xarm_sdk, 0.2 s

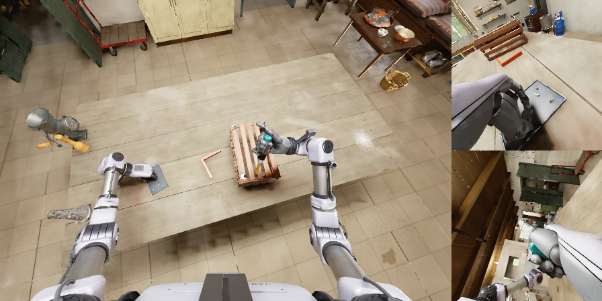R 391 -102 428, -62 64 46, 66 74 -14, 0, tips 69 94 79, 21 32 68, 5 29 61, -10 28 59, -27 39 71. L 368 416 16, -20 -5 -98, -24 97 0, 0, tips 15 -39 108, 21 -50 110, 5 -44 68, -12 -41 60, -27 -38 55. Base. Head 0 69. Camera 216 0 869, 36 0 -93, 0 -100 0
right.set_servo_cartesian([391.4, -102.5, 428.1, -17.2, -61.0, -26.3])
right.set_gripper_position(0)
right.move_thumb(68.9, 93.6, 79.5)
right.move_index(20.6, 31.9, 68.1)
right.move_middle(5.0, 28.8, 61.3)
right.move_ring(-10.3, 27.6, 58.8)
right.move_little(-27.1, 38.7, 70.7)
left.set_servo_cartesian([367.8, 416.5, 15.9, 179.8, -11.9, -166.1])
left.set_gripper_position(0)
left.move_thumb(14.9, -39.5, 108.0)
left.move_index(21.1, -50.5, 109.8)
left.move_middle(5.0, -43.6, 68.1)
left.move_ring(-11.5, -41.0, 60.3)
left.move_little(-27.3, -38.4, 54.6)
base.move(0.0, 0.0, 0.0)
head.move(0.0, 68.8)

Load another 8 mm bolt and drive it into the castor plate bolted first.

right.set_servo_cartesian([391.4, -102.2, 428.5, -17.4, -61.2, -26.2])
right.set_gripper_position(4)
right.move_thumb(64.2, 95.1, 79.6)
right.move_index(20.6, 34.0, 64.0)
right.move_middle(5.0, 32.8, 58.3)
right.move_ring(-10.3, 30.4, 54.4)
right.move_little(-27.1, 39.2, 67.7)
left.set_servo_cartesian([367.6, 416.2, 27.5, 179.9, -12.0, -166.1])
left.set_gripper_position(1)
left.move_thumb(15.4, -41.6, 106.9)
left.move_index(21.2, -48.7, 108.4)
left.move_middle(5.0, -43.6, 68.0)
left.move_ring(-11.4, -41.0, 60.6)
left.move_little(-27.2, -38.4, 54.5)
